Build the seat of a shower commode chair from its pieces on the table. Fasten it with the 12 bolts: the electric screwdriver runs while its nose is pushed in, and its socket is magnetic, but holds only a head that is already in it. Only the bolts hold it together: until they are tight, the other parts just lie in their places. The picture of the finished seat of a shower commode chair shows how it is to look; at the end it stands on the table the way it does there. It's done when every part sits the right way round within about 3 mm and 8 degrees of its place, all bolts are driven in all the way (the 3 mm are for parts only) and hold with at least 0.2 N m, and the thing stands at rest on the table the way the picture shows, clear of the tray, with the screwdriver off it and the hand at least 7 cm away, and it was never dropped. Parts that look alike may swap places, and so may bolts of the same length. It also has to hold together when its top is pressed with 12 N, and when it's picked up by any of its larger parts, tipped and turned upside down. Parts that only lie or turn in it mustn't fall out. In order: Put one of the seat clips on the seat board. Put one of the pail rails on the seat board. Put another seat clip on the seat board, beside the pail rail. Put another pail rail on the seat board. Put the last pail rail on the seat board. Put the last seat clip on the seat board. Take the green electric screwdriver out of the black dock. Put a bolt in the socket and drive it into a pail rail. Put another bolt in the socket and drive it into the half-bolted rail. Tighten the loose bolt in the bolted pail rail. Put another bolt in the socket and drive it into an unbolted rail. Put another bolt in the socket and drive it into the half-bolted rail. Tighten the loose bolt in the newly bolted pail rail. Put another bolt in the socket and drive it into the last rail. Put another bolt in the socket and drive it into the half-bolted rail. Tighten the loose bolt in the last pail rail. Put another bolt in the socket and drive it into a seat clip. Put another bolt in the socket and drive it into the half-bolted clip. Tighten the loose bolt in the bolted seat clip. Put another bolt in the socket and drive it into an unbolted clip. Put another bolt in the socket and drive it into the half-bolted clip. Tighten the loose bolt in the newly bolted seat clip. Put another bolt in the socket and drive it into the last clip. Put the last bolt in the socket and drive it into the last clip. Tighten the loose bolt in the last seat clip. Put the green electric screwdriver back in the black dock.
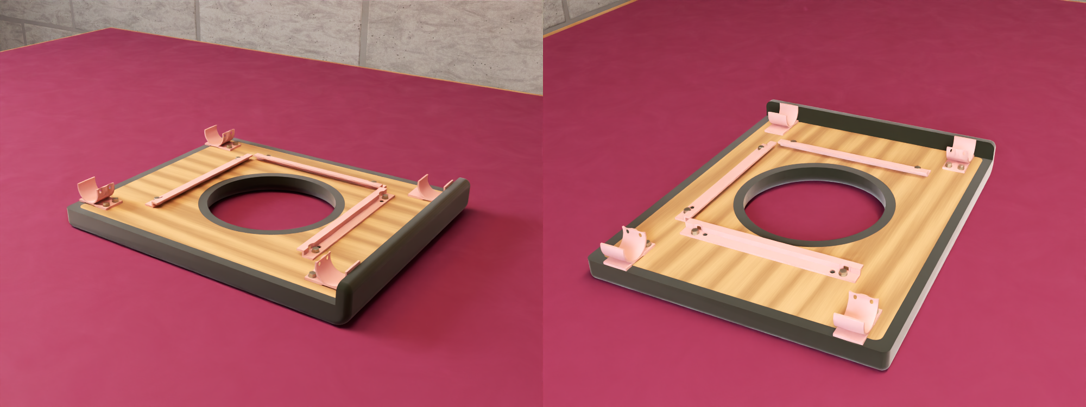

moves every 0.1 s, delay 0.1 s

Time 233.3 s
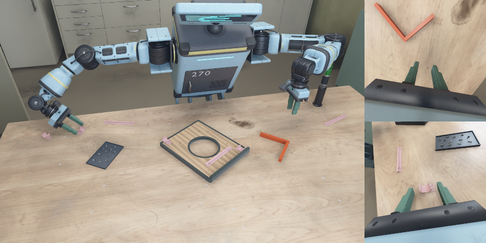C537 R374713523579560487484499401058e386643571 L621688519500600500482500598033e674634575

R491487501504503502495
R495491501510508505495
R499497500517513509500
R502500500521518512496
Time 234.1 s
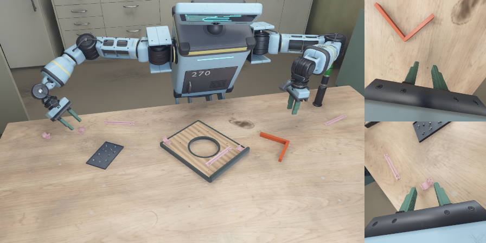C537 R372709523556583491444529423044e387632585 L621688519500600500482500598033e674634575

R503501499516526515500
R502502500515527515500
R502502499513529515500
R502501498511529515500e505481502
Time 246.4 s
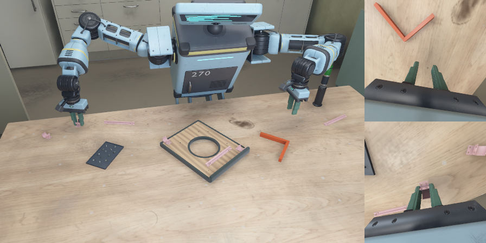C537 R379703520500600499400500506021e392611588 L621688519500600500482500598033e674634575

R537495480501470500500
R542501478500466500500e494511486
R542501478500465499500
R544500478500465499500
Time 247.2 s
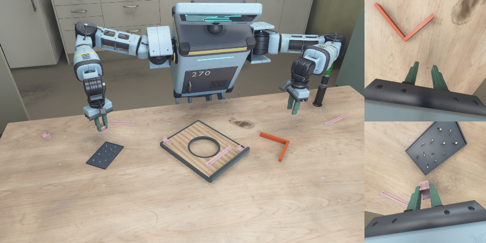C537 R413701504500600500436500423021e388622571 L621688519500600500482500598033e674634575

R544502477500465499500
R544501477500466499500
R545500477500466500500
R546500479500465500500
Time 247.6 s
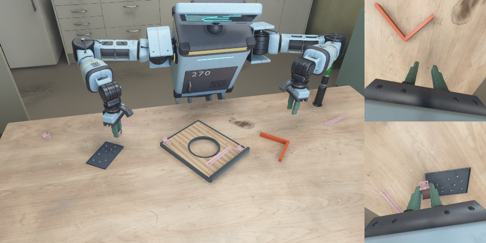C537 R432701494501600500483500401021e389637554 L621688519500600500482500598033e674634575

R546499479500465500500
R545499478500465500500e520535455
R545499477500465500500
R546500477499465500500
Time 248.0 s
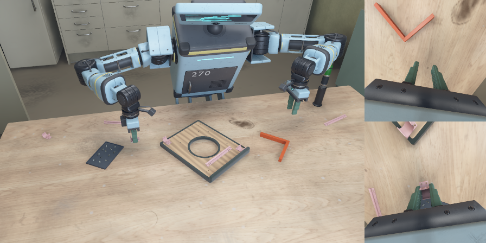C537 R454701483500600500542500409021e397653535 L621688519500600500482500598033e674634575

R547501477500466500500
R546500478500466500500
R544499479499465500500
R543500481499465500500
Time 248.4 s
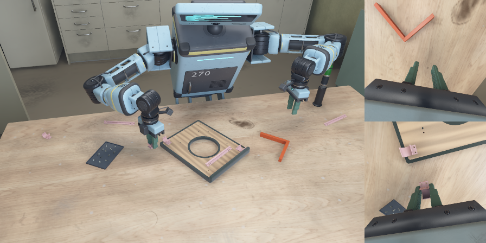C537 R474701474500600500581500442021e412662518 L621688519500600500482500598033e674634575

R544500481500465500500e534499469
R544501481500465500500e534492471
R543501480500465499500
R544503479500465499500
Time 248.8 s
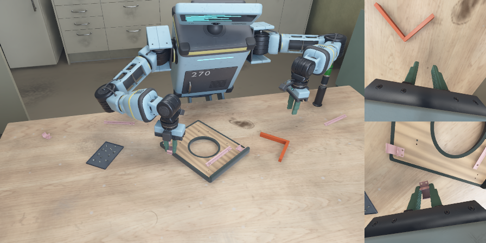C537 R491701467500600500599500484021e428661505 L621688519500600500482500598033e674634575

R545503478499465500500
R545501477499465500500
R544499477499465500500
R543500478499466500500
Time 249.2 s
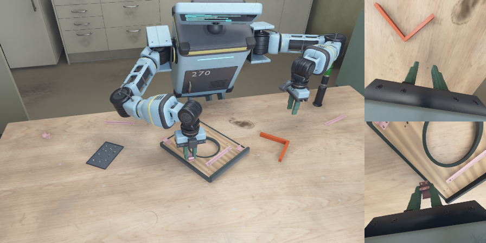C537 R510702458500600500593500536021e447659496 L621688519500600500482500598033e674634575

R539503481500469500500
R527508487500479499500
R513511493499490499500
R503511498
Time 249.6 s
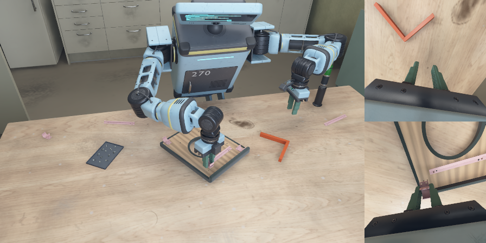C537 R524704451500600500573500568021e460658493 L621688519500600500482500598033e674634575

R500508499
R499504500500500500500
hold
R500500500
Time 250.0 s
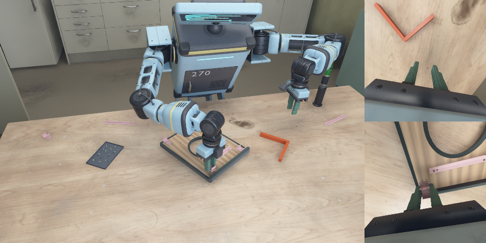C537 R524707450501600499572500569021e460659493 L621688519500600500482500598033e674634575

hold
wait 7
R500504501
R499508501
R499510501
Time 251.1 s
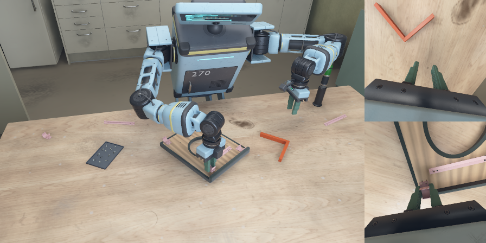C537 R524709451501600499572500569021e460659494 L621688519500600500482500598033e674634575

R500510501
R501508500
R501506500
R501504499
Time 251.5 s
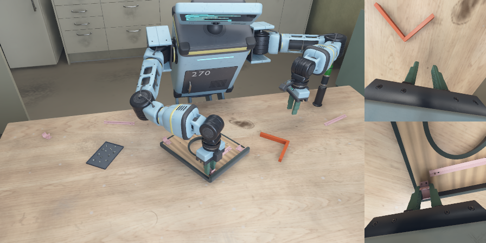C537 R524712451501600499572500569021e460661494 L621688519500600500482500598033e674634575

R501503498
R501502498
R500502499
R500502500
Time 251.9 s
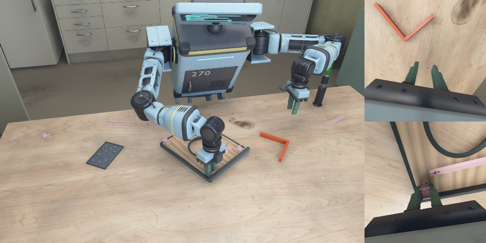C537 R525713450501600499572500569021e461661494 L621688519500600500482500598033e674634575

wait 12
R500501500
hold
hold
hold
hold
hold
hold
hold
hold
hold
R500501500500500500514
R500501500500500500512
hold
hold
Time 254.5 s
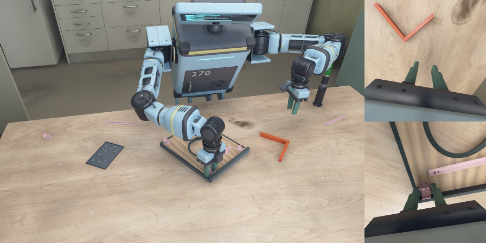C537 R525713450500600499572500569033e461661494 L621688519500600500482500598033e674634575

hold
hold
hold
hold
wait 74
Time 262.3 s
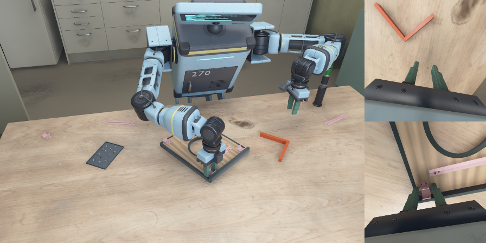C537 R525713450500600499572500569033e461661494 L621688519500600500482500598033e674634575

hold
hold
R500498499 L501496500
R499493499 L501489500
R500483500 L501477499
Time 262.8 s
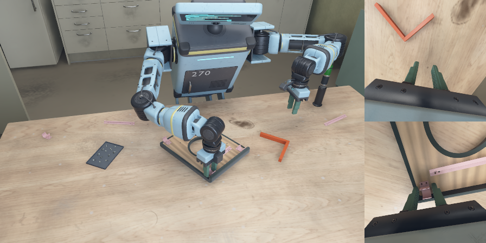C537 R525712450500600499572500569033e461661494 L621686519500600500482500598033e674634575

R500473501 L500465498
R500466501 L500457499
R500463500 L500454500
R500466501e499477496 L500453501
